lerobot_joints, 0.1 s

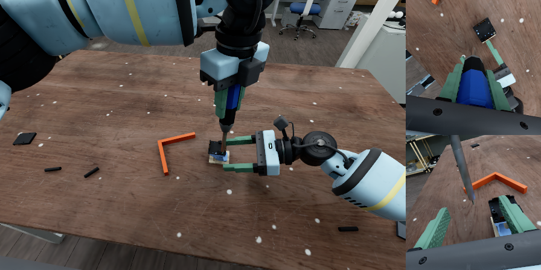R joints 81 39 -65 97 -55 42 -71, 507 -19 854, 0 96 -28, 100 0 0, 75. L joints 136 10 -88 83 -76 97 -62, 510 -1 1013, 0 0 -100, 70 -72 0, 33. Torso joints 358. Base. Head 8 48. Camera 209 11 1257, 66 9 -74, 14 -99 0
{"right_j1.pos": 81.0, "right_j2.pos": 39.0, "right_j3.pos": -65.3, "right_j4.pos": 96.5, "right_j5.pos": -54.6, "right_j6.pos": 42.5, "right_j7.pos": -70.7, "right_grip.pos": 68, "left_j1.pos": 136.1, "left_j2.pos": 10.3, "left_j3.pos": -88.1, "left_j4.pos": 82.5, "left_j5.pos": -75.6, "left_j6.pos": 96.6, "left_j7.pos": -62.5, "left_grip.pos": 30, "t1.pos": 357.5, "forward.pos": 0.0, "left.pos": 0.0, "turn_left.pos": 0.0, "pan.pos": 7.9, "tilt.pos": 48.1}

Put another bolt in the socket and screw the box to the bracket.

{"right_j1.pos": 82.3, "right_j2.pos": 41.3, "right_j3.pos": -66.3, "right_j4.pos": 95.8, "right_j5.pos": -53.0, "right_j6.pos": 44.3, "right_j7.pos": -71.7, "right_grip.pos": 68, "left_j1.pos": 136.2, "left_j2.pos": 10.3, "left_j3.pos": -88.0, "left_j4.pos": 82.5, "left_j5.pos": -75.5, "left_j6.pos": 96.7, "left_j7.pos": -62.5, "left_grip.pos": 0, "t1.pos": 357.2, "forward.pos": 0.1, "left.pos": 0.2, "turn_left.pos": 0.0, "pan.pos": 7.9, "tilt.pos": 48.1}
